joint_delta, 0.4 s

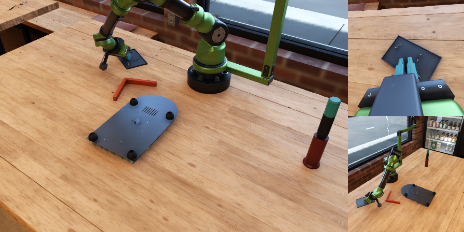R joints 28 49 -38 109 -35 54 110, 63 -377 21, -69 -17 -70, -23 97 0, 11. Camera 968 527 720, -63 -45 -63, -58 81 0

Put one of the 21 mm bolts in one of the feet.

R501501501499501499500489
